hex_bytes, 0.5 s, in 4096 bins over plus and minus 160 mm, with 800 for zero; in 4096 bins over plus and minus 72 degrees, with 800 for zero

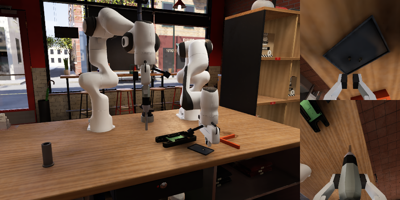R -19 120 867, 1 100 0, 3 0 -100, 34. L 299 409 978, 3 100 1, -7 0 100, 10. Camera 451, 0 18 98, 100 0 0

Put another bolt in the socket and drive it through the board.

800800800800800800FFD8848028DA80B7FB7F2DF3
